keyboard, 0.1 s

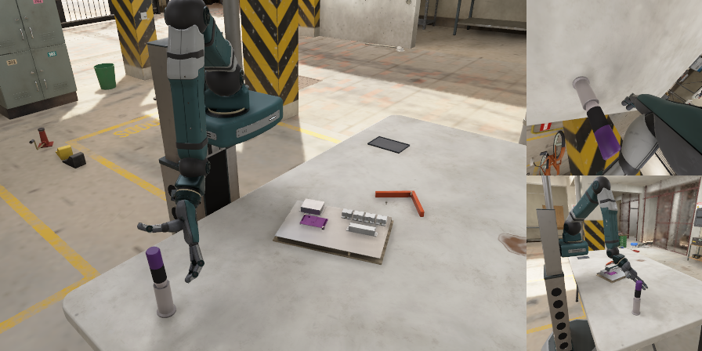R -265 646 816, -69 28 -67, 67 61 -42, 96, tips 15 -37 106, 21 130 107, 4 130 108. Base. Camera 815, -2 48 88, 100 4 0

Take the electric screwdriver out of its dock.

> a11 f5 s8 e1
